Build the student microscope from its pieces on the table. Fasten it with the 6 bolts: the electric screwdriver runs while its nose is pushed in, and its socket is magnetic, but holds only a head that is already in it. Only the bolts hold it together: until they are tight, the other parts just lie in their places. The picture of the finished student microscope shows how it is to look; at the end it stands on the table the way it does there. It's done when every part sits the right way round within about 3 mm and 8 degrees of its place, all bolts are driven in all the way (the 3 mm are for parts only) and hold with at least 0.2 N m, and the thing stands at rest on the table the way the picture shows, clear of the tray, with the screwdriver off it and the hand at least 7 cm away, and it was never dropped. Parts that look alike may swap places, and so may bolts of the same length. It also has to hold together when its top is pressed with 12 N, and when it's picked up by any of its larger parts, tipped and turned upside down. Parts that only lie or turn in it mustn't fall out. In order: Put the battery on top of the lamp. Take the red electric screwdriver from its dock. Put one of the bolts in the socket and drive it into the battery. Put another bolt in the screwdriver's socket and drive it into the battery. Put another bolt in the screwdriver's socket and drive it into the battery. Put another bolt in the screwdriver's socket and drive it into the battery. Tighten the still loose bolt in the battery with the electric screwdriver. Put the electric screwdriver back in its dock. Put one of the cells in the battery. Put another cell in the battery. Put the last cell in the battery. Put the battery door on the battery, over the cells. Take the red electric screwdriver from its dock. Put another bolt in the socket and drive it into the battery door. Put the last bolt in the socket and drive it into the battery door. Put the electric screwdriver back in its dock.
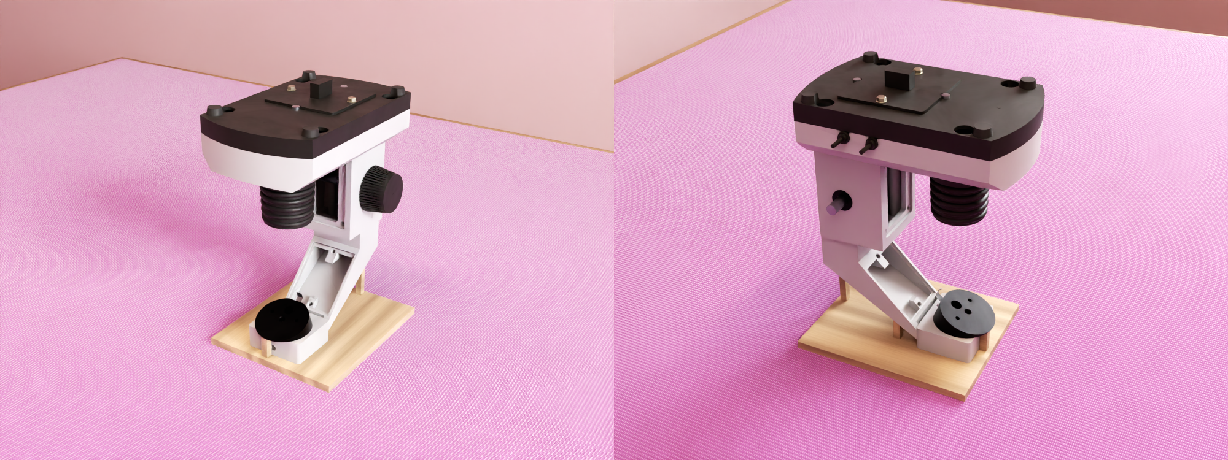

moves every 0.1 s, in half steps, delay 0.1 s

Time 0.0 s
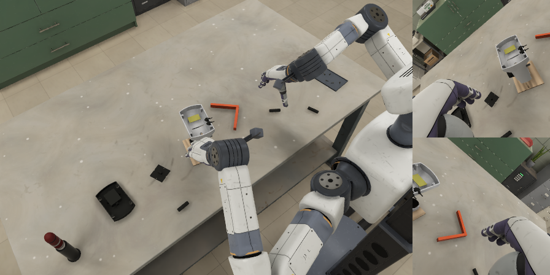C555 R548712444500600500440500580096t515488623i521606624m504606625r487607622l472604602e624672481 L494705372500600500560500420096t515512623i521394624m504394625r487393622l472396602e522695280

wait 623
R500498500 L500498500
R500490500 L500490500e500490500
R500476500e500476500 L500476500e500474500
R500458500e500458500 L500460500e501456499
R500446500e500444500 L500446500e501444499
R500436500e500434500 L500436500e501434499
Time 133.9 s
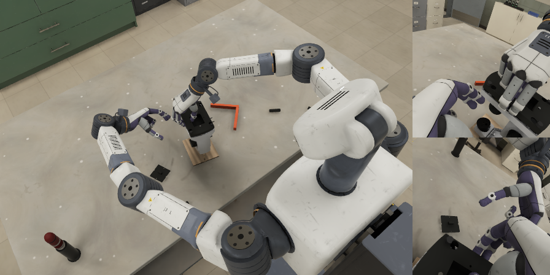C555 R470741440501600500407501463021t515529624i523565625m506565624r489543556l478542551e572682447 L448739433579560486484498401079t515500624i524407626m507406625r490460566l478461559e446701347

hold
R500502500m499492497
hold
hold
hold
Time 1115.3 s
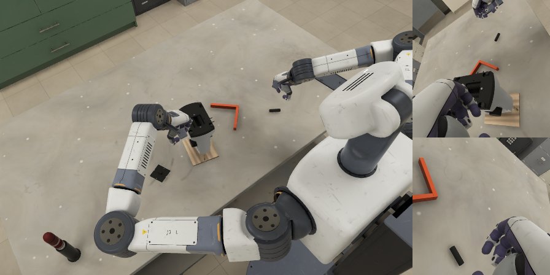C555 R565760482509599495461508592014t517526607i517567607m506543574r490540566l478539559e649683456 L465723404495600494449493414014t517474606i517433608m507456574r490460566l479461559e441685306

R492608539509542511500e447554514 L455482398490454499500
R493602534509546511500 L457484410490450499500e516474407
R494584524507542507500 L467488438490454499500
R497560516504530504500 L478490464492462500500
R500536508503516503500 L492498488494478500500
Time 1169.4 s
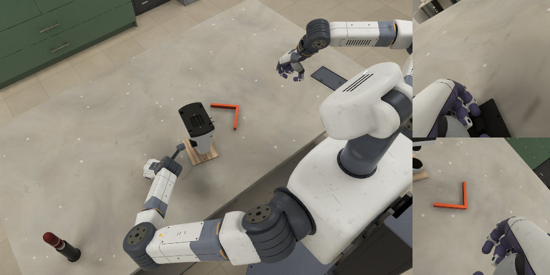C555 R567718466519597482429526566015t517526606i517568608m506543574r490540566l478539559e658666450 L438792413505599511586501449014t517474606i517433607m507456573r490460565l479461559e450716316

Lm500500497r500500497l501500497
Lt500498500i500501500m500500497r500500497
Lt500498500i500501500m500500497r500500497l501499498
Lt500498500i500502500m500500497r500500497l500500498
Lt500498500m500500497r500499497l500500498
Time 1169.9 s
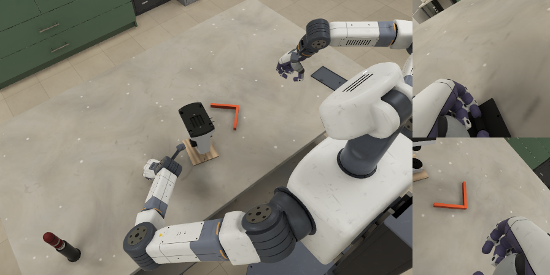C555 R567718466519597482429526566015t517526606i517568608m506543574r490540566l478539559e658666450 L438792413505599511586501449008t517469605i518437606m507456568r490460561l479460555e450716316

Lt500498499i500502500m500500497l500500498
Li500502500
Lt500498500m500499498r500499499l500499499
Li500503500l500499499
Lt500497500r499499499
Lt501497499r499499499
Li501503499
Lt501497499
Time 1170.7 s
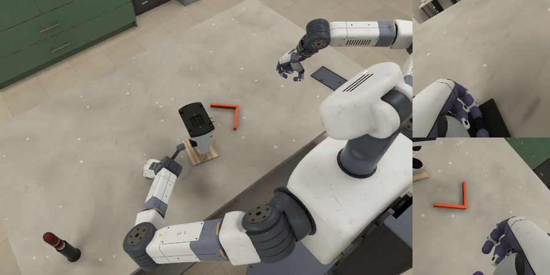C555 R567718466519597482429526566015t517526606i517568608m506543574r490540566l478539559e658666450 L438792413505599511586501449006t517468606i518438607m507455564r490458558l478459553e450716316

L499500501
L499496501
L500488503
L501482501
L500476500i500504499
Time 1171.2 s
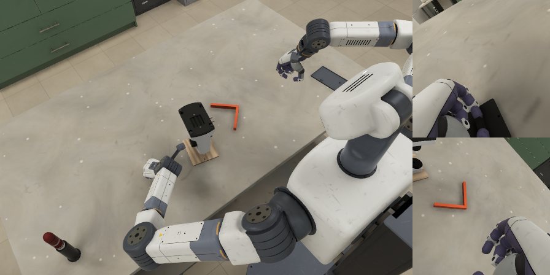C555 R567718466519597482429526566015t517526606i517568608m506543574r490540566l478539559e658666450 L438791413505599511586501449006t518468606i519438607m507455564r490458557l478459552e450715316

L499472499
L499476499t500496499
hold
hold
hold
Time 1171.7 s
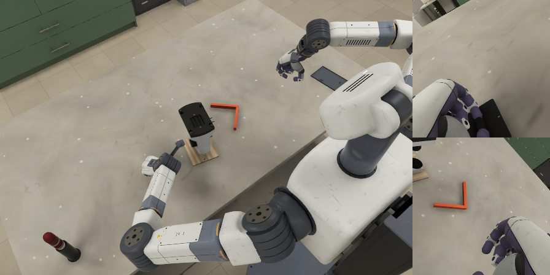C555 R567718466519597482429526566015t517526606i517568608m506543574r490540566l478539559e658666450 L438786413505599511586501449006t518468606i518439608m507455564r490458557l478459552e449714315

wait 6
Li501504498
hold
Lt500497499
hold
hold
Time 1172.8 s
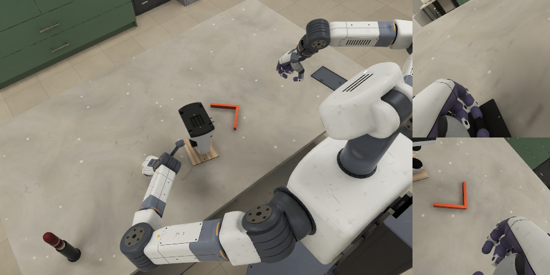C555 R567718466519597482429526566015t517526606i517568608m506543574r490540566l478539559e658666450 L438786413505599511586501449006t518468606i518439607m507455564r490458557l478459552e449714315

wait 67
L500498500
L499488501504498496500
L496476502508498488500
L490460502514498475500
L485446502522498463500e484464464
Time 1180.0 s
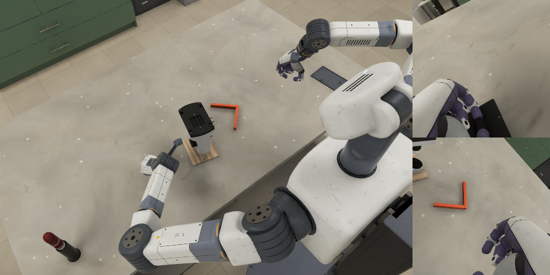C555 R567718466519597482429526566015t517526606i517568608m506543574r490540566l478539559e658666450 L437782413513598516587497450006t517468606i518439607m507455564r490458557l478459552e448712313

L481426510530498457500
L481412518533500457500
L490402526531502463500
L502398531527506473500
L519398539523510483500
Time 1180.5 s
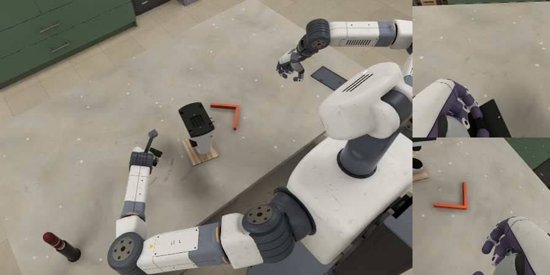C555 R567718466519597482429526566015t517526606i517568608m506543574r490540566l478539559e658666450 L436761419541583538583483447006t517468606i518439607m507455564r490458557l478459552e445704306

L536406543518514492500
L555414550514518499500e493480523
L569426549509520505500
L582436547504522514500
L589446545500526521500
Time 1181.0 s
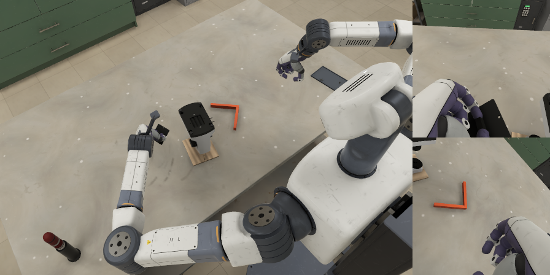C555 R567718466519597482430526566015t517526606i517568608m506543574r490540566l478539559e658666450 L449741430547579539574489434006t517468606i518439607m507455564r490458557l478459552e444700311

L597458545494530530500
L600470544490534534500
L597484539485536540500
L585494531482538543500e508476580
L571502523481536542500
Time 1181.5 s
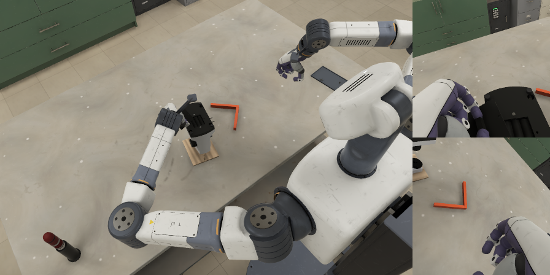C555 R567718466519597482430526566015t517526606i517568608m506543574r490540566l478539559e658665450 L471735438530593521554501416006t517468606i518439607m507455564r490458557l478459552e445697328

L553506518482532538500
L537514512486522528500
L525520509491512516500
L514516505
hold
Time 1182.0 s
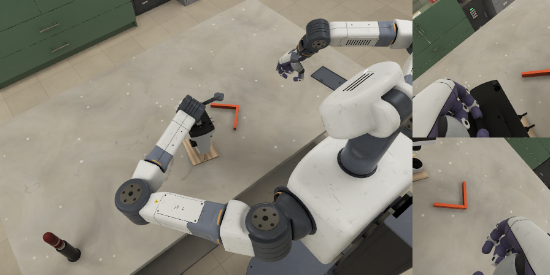C555 R567718466519597482429526566015t517526606i517568608m506543574r490540566l478539559e658665450 L479738441512599507539502408006t517468606i518439607m507455564r490458557l478459552e447695339

L500500500500500500500
L500500500
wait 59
Lt501497499
hold
hold
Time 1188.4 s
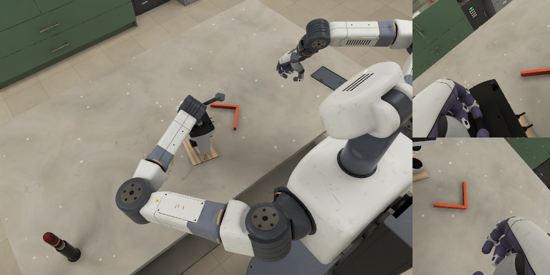C555 R567718466519597482429526566015t517526606i517568608m506543574r490540566l478539559e658665450 L479738441512599507539502408006t518468606i518439607m507455564r490458557l478459552e448695339

hold
hold
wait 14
L500504500500500503500
L500510500502502507500
L500516500502502510500
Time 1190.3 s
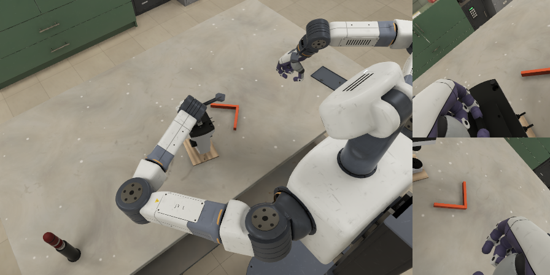C555 R567718466519597482429526566015t517526606i517568608m506543574r490540566l478539559e658665450 L479739441511599508539503408006t518468606i518439607m507455564r490458557l478459552e448695339

L497514500502500510500
L497512500
L499506499500500503500t500497499
L501504499
L503500497
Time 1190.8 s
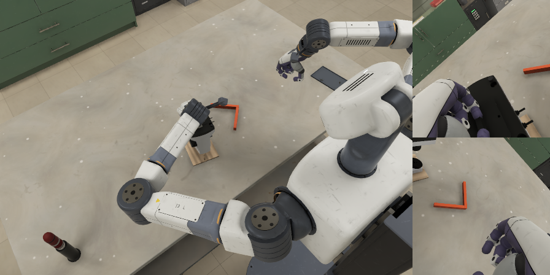C555 R567718466519597482429526566015t517526606i517568608m506543574r490540566l478539559e658665450 L479742441506599509538506408006t518468606i518439607m507455564r490458557l478459552e448696339

L503502497
L503500497499500499500
hold
L503502500498500496500
L501504501498500496500
